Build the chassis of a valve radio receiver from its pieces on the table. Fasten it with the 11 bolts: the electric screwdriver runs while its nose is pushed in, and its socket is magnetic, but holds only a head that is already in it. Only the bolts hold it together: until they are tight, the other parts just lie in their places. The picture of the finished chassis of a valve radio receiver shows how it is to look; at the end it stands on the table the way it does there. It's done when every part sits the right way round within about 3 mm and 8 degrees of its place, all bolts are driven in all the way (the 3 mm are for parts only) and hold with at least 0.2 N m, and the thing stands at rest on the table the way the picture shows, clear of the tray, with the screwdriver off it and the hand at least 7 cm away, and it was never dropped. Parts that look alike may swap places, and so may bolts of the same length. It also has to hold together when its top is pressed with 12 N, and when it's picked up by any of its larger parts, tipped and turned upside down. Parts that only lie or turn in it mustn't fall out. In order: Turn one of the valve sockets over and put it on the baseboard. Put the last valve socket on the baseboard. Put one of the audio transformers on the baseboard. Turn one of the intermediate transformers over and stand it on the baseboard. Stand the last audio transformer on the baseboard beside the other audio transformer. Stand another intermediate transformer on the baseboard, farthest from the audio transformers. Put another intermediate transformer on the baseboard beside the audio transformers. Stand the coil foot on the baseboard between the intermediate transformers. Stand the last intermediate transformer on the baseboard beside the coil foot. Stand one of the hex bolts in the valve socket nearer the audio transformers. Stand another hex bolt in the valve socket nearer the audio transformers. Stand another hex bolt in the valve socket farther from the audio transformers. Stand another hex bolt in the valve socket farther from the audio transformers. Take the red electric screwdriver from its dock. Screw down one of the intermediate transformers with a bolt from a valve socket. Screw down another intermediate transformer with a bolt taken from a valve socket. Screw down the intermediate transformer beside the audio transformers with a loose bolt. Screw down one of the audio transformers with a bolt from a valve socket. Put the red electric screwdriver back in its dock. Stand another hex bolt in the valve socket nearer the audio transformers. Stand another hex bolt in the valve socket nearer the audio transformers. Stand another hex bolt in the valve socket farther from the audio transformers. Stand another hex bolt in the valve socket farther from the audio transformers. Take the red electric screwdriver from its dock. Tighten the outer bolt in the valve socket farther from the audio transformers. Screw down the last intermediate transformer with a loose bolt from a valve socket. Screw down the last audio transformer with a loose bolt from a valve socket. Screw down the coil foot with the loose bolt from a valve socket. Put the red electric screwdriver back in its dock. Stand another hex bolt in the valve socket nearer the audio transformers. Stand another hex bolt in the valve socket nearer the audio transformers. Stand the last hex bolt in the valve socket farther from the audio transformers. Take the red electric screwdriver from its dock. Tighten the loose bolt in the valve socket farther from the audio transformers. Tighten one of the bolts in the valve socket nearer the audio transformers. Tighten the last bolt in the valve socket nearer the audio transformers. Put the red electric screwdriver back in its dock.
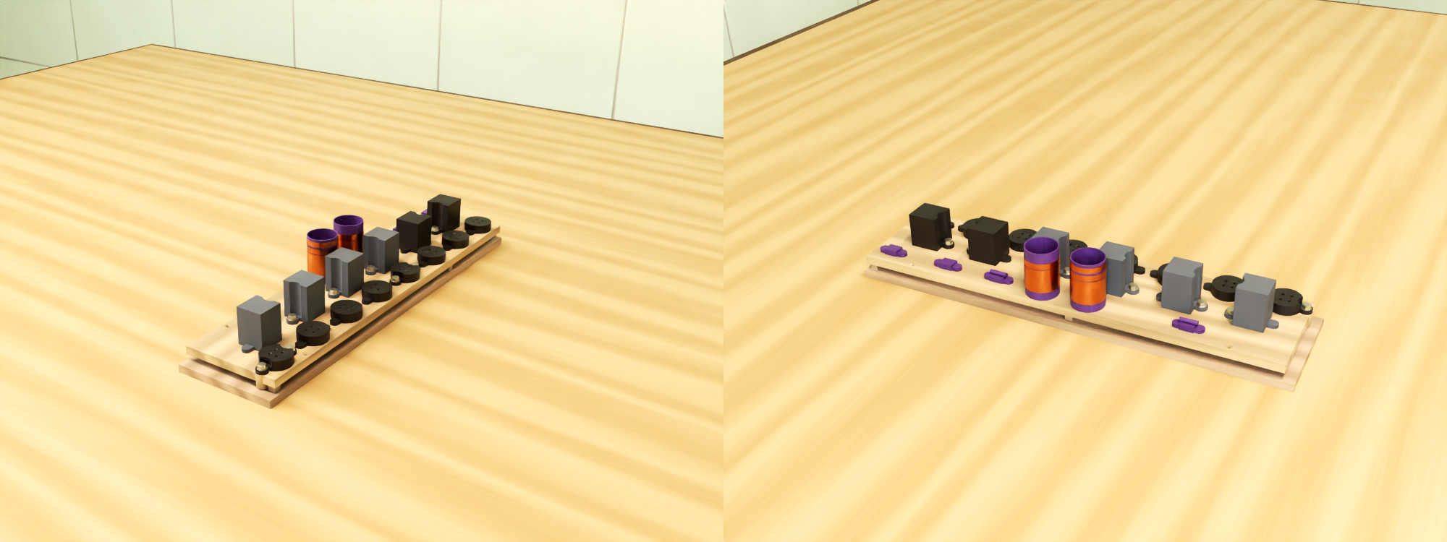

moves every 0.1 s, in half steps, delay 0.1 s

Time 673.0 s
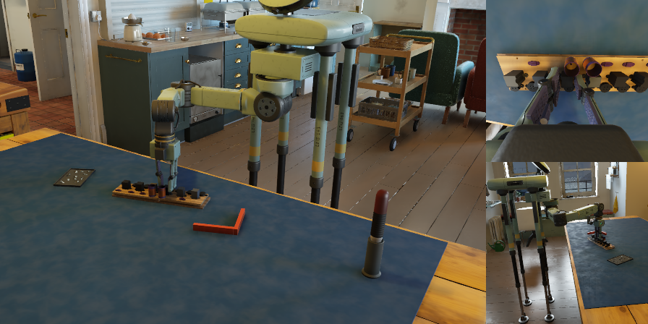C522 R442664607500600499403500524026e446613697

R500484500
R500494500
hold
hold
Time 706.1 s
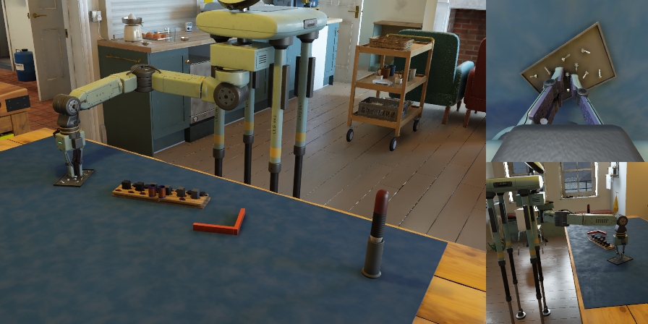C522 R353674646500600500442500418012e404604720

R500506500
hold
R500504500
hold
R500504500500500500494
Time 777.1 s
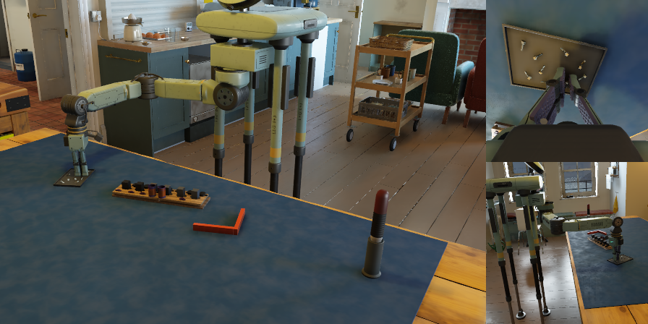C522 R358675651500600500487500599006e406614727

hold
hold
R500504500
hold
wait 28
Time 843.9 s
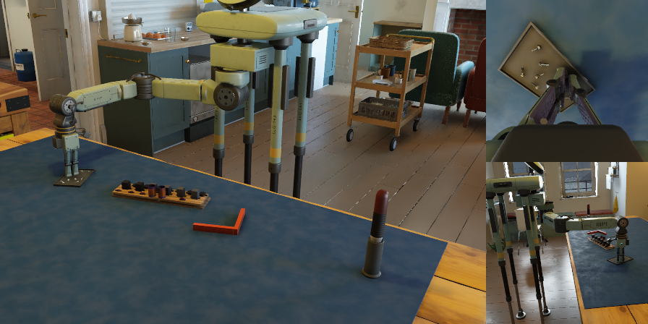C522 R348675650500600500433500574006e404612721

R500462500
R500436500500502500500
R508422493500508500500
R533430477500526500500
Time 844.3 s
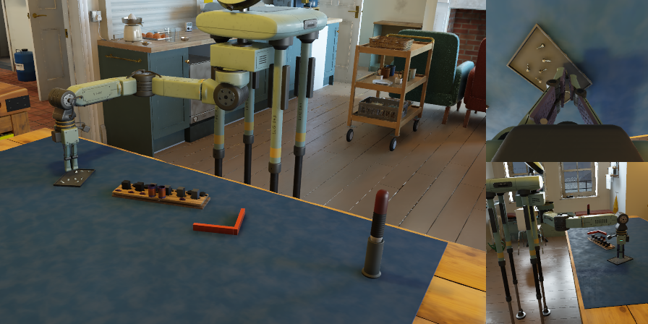C522 R348667650500600500433500574006e404608721

R557450462500546500500
R571476451502558499500
R579494443500566500500
R584502439499568498500
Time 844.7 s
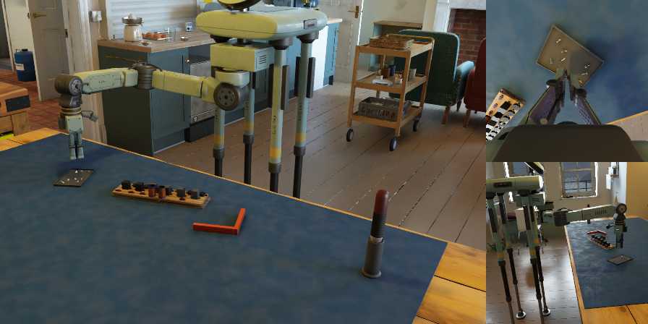C522 R359656642499600501459499591006e405602720

R586502440499570498500
R586502445499570498500
R588502446499570498500
R586500446500570500500
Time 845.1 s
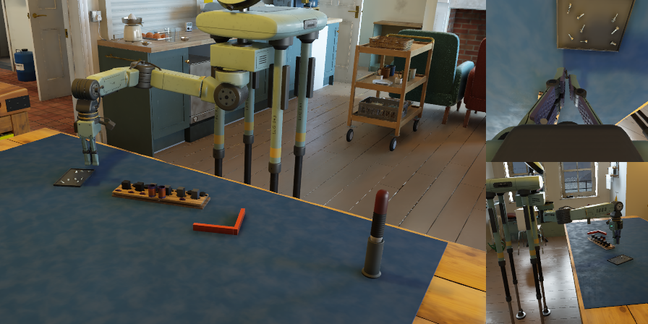C522 R378656629499600501509499600006e404600716

R584496447500568500500
R588498446499568498500
R586500446498568499500
R586502446498572501500
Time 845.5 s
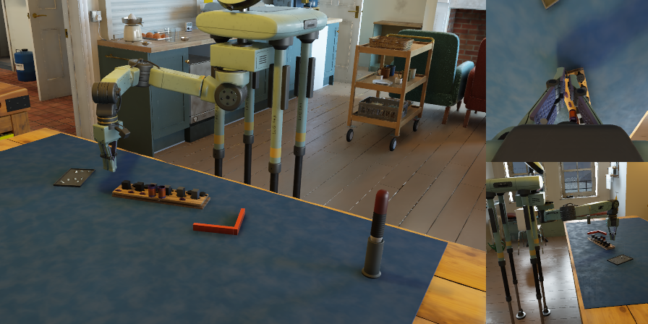C522 R397656618499600501557499582006e403596707

R585502449499570498500e501492448
R582502448499568498500
R583500443500570500500
R584500441500568500500
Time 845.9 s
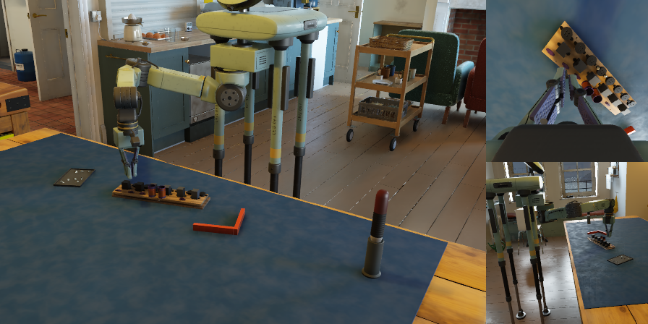C522 R415656606500600500591500542006e404593695

R586500438498568499500
R590500437498570499500
R587500442500568500500
R586498445500568500500
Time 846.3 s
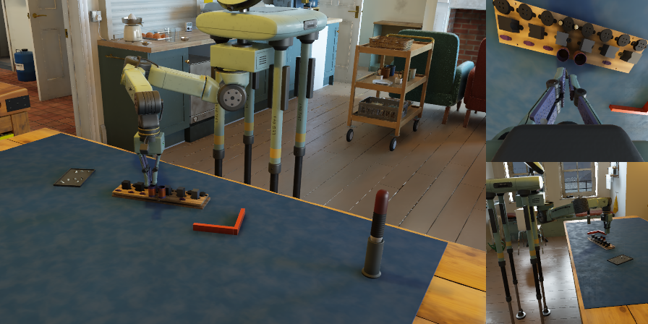C522 R434656593500600500600500491006e407589678

R584496445500570500500
R580498446498570499500
R579500444498568499500
R581500444500570500500
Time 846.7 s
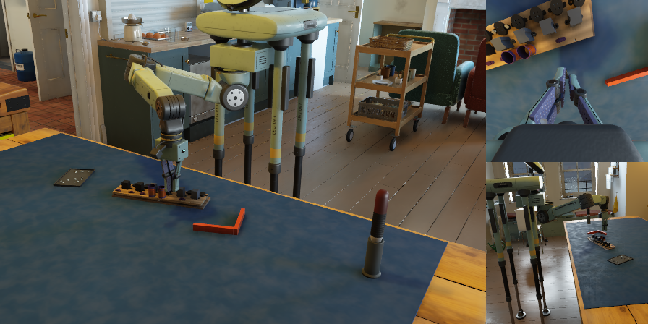C522 R453656580500600500582500443006e414585662

R582500441500568500500
R585500443498568501500e553496427
R587498444498570501500
R587500448498568501500
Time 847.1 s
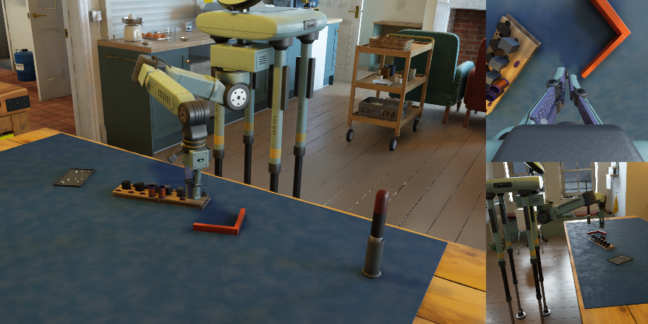C522 R471656568500600500543500409006e426583645

R587502450498568501500
R575504452498562501500
R562506456499552498500
R548518466499540498500
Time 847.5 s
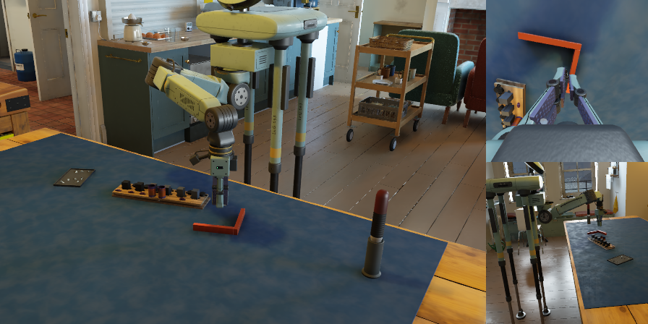C522 R489656557499600500494500400006e440582631

R532534480498524501500
R515542489498512501500
R501544496
R498540501
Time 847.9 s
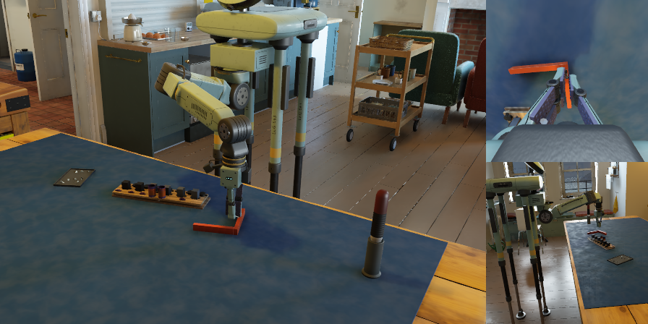C522 R497663551499600500473500404006e447586625

R501530502
R501516502
hold
hold
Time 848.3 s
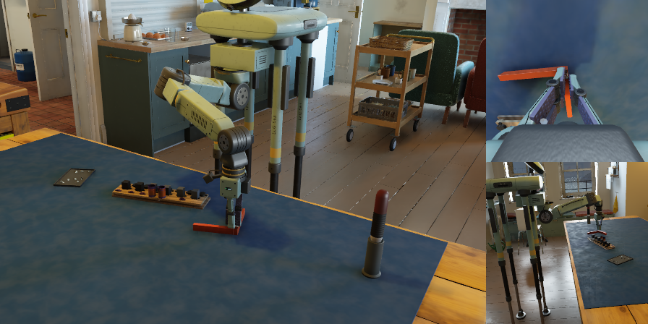C522 R497669552500600500473500404006e446589624

hold
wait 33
R500504500
R500506500
R500506500
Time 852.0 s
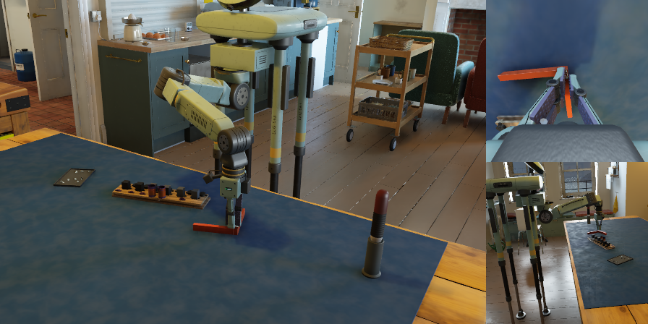C522 R497669552500600500473500404006e446589624

hold
R498502501
R498504501
hold
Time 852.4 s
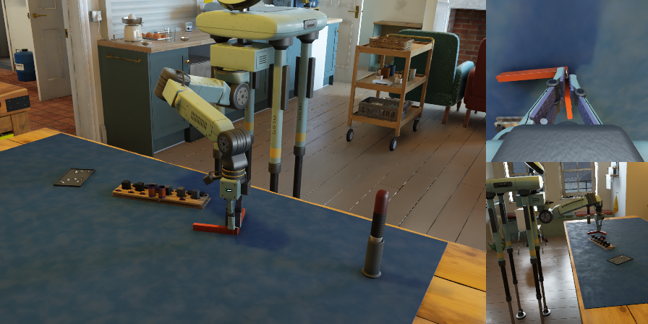C522 R497670552500600500473500404006e446589624

R500504500
hold
R500504500
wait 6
R500504500500502500503
hold
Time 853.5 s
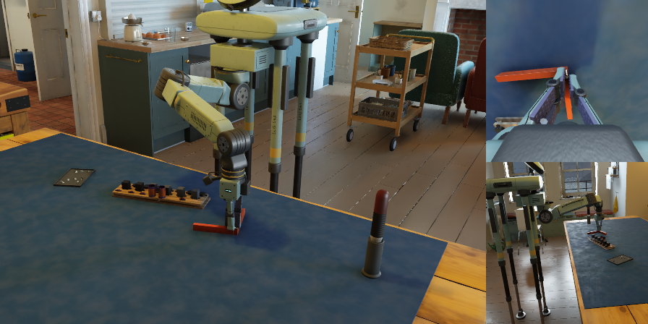C522 R496671552500600500473500404006e446589624

R501498502500500500507
R501486502500496500500
R502476499500486500500
R501482496500464500500
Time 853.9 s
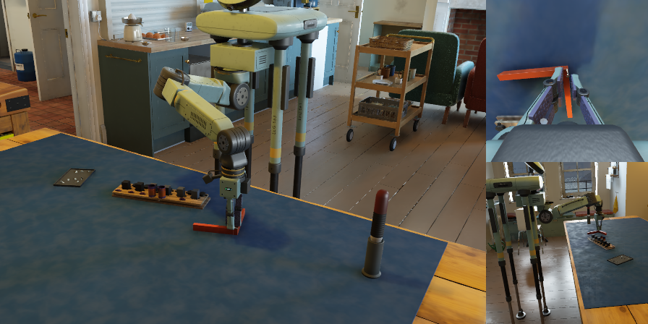C522 R496669552500600500475500403013e446589624

R500494494500440500500
R500500494500424500500
R500500494500414500500
R502500493500410500500
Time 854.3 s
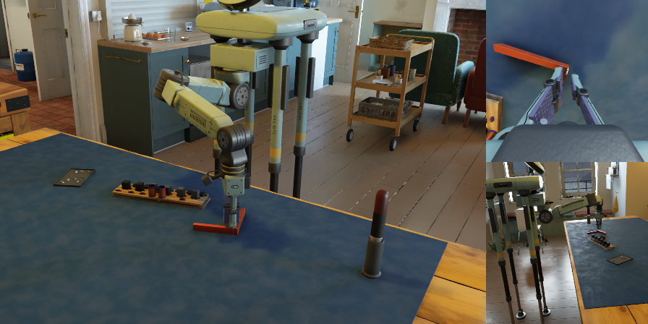C522 R497667551500600500522500402013e446590624

R503502495500408500500
R503500495500412500500
R505500494500410500500
R507500496500408500500
